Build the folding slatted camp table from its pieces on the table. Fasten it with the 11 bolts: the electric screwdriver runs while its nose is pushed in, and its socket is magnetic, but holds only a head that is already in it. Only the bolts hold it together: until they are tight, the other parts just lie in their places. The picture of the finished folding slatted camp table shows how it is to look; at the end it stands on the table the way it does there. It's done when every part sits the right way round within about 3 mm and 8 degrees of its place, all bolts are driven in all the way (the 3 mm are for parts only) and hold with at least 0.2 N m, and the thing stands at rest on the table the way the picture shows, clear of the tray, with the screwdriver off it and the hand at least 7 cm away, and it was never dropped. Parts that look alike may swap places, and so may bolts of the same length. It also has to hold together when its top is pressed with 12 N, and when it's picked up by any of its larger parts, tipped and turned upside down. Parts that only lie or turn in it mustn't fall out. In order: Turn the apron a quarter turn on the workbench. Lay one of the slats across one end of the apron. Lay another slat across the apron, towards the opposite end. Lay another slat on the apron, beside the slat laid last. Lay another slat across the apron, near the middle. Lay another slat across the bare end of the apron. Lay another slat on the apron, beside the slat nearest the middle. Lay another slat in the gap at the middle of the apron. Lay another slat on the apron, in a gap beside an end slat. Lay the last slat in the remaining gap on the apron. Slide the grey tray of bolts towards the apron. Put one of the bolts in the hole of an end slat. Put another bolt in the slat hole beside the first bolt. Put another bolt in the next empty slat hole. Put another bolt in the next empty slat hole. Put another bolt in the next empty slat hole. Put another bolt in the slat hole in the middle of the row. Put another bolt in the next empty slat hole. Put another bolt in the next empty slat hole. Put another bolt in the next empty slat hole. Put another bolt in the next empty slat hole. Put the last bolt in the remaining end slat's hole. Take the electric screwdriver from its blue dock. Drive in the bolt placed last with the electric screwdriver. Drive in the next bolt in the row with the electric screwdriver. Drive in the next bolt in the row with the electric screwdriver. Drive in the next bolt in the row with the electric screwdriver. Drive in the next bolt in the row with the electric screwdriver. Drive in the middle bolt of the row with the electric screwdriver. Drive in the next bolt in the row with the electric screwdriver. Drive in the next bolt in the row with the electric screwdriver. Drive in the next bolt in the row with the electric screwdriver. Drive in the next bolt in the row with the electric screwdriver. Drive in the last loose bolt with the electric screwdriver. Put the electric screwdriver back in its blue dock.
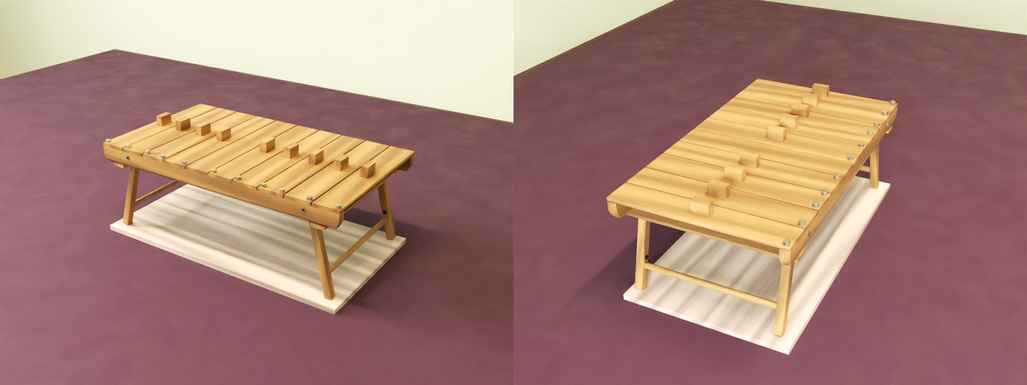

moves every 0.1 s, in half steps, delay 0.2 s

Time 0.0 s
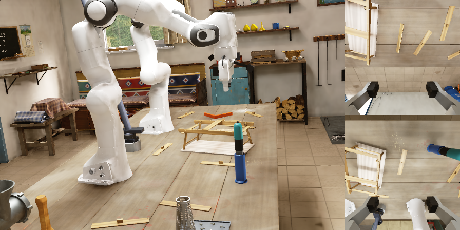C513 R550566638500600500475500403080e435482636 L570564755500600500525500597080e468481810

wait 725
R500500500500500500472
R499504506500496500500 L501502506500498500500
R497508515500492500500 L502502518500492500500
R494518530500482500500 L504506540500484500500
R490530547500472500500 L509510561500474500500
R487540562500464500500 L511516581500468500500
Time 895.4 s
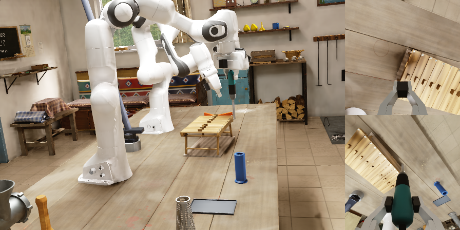C513 R561563679502600502551500414031e450485642 L556593750532595492503490401000e468482815

R488500396 L560468581505482525500
R488500396 L560468579505482525500
R488500396 L557470574505484523500
R488500396 L549476565507486521500
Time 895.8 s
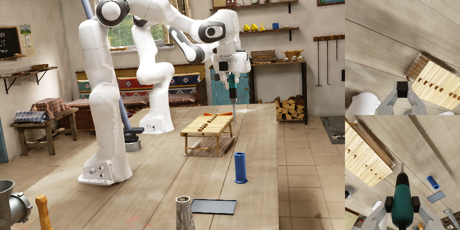C513 R559564660502600502551500414031e443483638 L567588765516599495515493401000e470482821

R490500396 L534482546505490515500
R490502398 L520490528504492509500
R490500398 L509494512
R488498396
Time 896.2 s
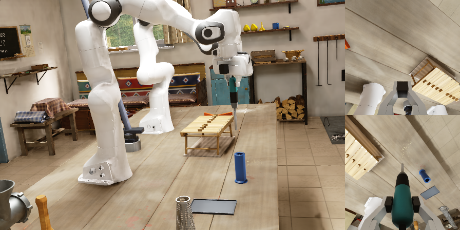C513 R556564636502600502551501414031e439482635 L577582779501600499526499403000e475482819

R488498396
R488498396
R490500398
R490500404
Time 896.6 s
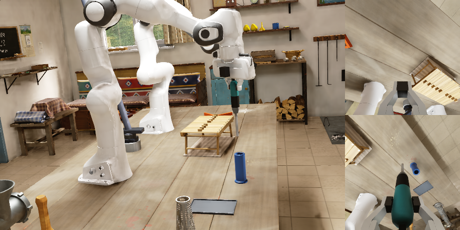C513 R554564616502600502551501414031e438482633 L578582780500600500527500404000e476482818

R491504422
R494508444
R498518470
R499520488
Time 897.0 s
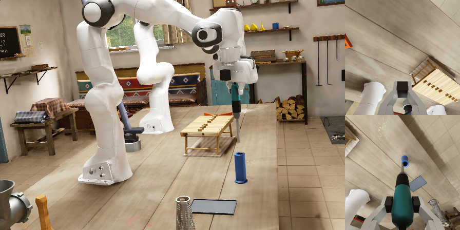C513 R552565595502600502551501414031e440482630 L578582780500600500527500404000e475482818

R500512498
hold
hold
R500498500
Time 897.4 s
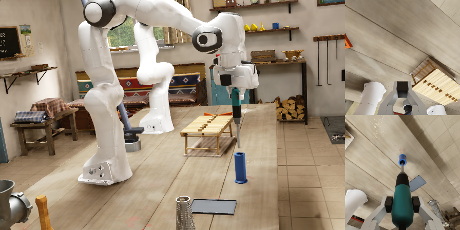C513 R551568593502600502551501414031e441483629 L578582780500600500527500404000e475482818

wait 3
R500500500
R500508502
R500520502
R500538502
R500552500
R500560500
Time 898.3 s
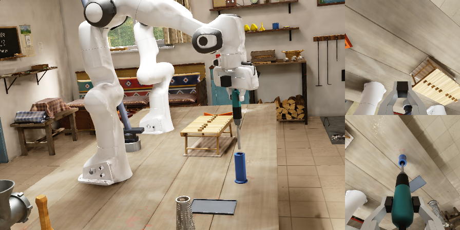C513 R552570593502600502551500414031e442483629 L578582780500600500527500404000e475482818

R500560500
R498558500
R498558500
R500556500
